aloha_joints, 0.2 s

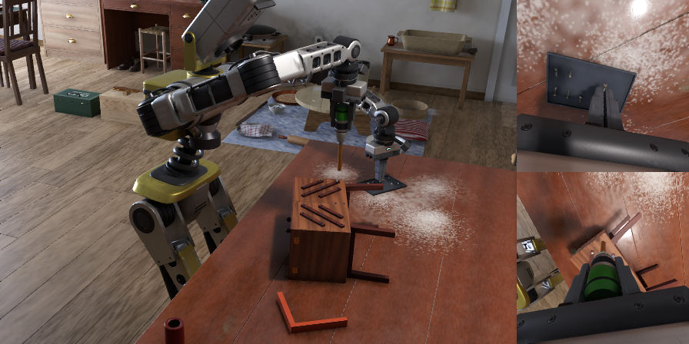R joints 117 -6 -95 69 -60 88 -19, 410 115 328, 0 8 -100, 100 5 0, 37. L joints 80 71 -100 86 -92 70 -13, 429 444 48, 0 0 -100, -48 -88 0, 2. Torso joints 385. Base. Camera 987 -1352 885, -45 79 -41, 86 50 2
[1.393, 1.241, -1.741, 1.501, -1.609, 1.223, -0.229, 0.01, 2.048, -0.097, -1.658, 1.200, -1.054, 1.544, -0.333, 0.33, 0.385, 0.000, 0.000, 0.000]

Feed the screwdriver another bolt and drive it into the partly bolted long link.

[1.457, 1.284, -1.707, 1.649, -1.625, 1.324, -0.275, 0.00, 2.026, 0.019, -1.611, 1.330, -1.057, 1.423, -0.288, 0.00, 0.385, 0.000, 0.000, 0.000]
